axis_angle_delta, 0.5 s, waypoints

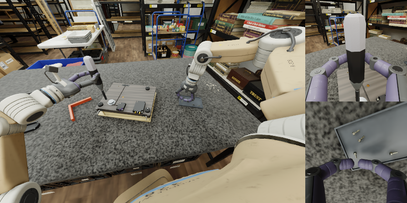R 414 -441 783, 9 3 -100, -87 -48 -9, 5, tips 0 -11 130, 0 11 131. L 581 -9 1011, 57 -82 -6, -82 -57 2, 25, tips 0 21 145, 0 -21 146. Base. Head -29 46. Camera 106 -42 1249, 61 -34 -72, -49 -87 0

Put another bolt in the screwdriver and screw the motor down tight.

right position: -0.1 0.1 -1.9; rotation: 0.00 0.00 1.00 5.9; gripper: 0.6; thumb: 0.0 0.0 0.0; index: 0.0 0.0 0.0
left position: 0.0 0.0 0.1; gripper: 1.0; thumb: 0.0 -2.9 -1.3; index: 0.0 4.4 -2.6
